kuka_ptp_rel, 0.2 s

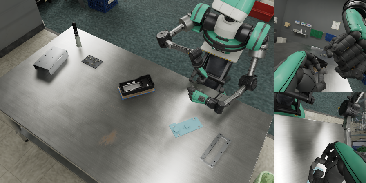R joints 82 28 -63 102 84 -90 -70, 482 -8 188, 48 -7 -87, -60 70 -39, 17, tips 17 24 106, 17 70 108, 7 44 74, -10 40 66, -22 39 60. L joints 43 13 -22 72 107 -81 -24, 496 -19 148, -58 -71 -39, -58 70 -42, 1, tips 18 -35 107, 19 -58 108, 6 -44 67, -10 -41 59, -21 -40 54. Torso joints 209. Base. Camera 1529 248 1349, -53 -35 -77, -55 83 -1

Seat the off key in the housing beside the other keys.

R: GRIP(17.5)
L: GRIP(0.0)
